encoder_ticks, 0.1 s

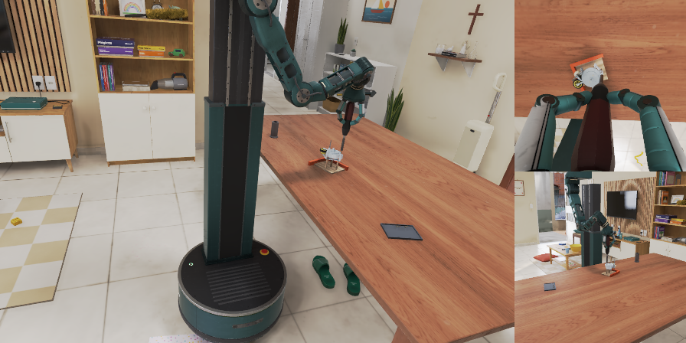R joints -87 26 93 37 -96 130, 34 461 239, -4 -1 -100, 86 -51 -3, 26, tips 0 -22 149, 17 10 149, -18 10 149. Torso joints 789. Base. Camera 1170 -376 627, -84 33 -44, 33 94 8
1060,2344,3103,2469,955,3524,26,0,-22,149,17,10,149,-18,10,149,789,0,0,2048

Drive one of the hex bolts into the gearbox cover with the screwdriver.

1060,2347,3113,2470,946,3531,10,-1,8,131,1,-15,133,4,-15,130,790,0,0,2048
